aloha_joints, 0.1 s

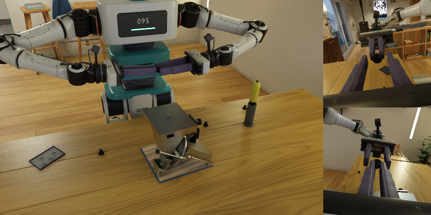R joints 75 68 -91 125 -7 33 -101, 351 -22 342, -1 100 -7, 100 1 0, 12. L joints 62 66 -77 126 -18 30 -91, 350 13 341, 1 -100 -7, -100 -1 0, 44. Torso joints 385. Base. Camera 1229 -258 753, -81 25 -53, 30 96 0
[1.074, 1.157, -1.342, 2.203, -0.310, 0.521, -1.587, 0.35, 1.303, 1.179, -1.593, 2.176, -0.117, 0.567, -1.760, 0.09, 0.385, 0.000, 0.000, 0.000]

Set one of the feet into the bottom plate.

[1.076, 1.150, -1.346, 2.203, -0.314, 0.512, -1.583, 0.35, 1.303, 1.179, -1.592, 2.176, -0.117, 0.568, -1.760, 0.07, 0.385, 0.000, 0.000, 0.000]
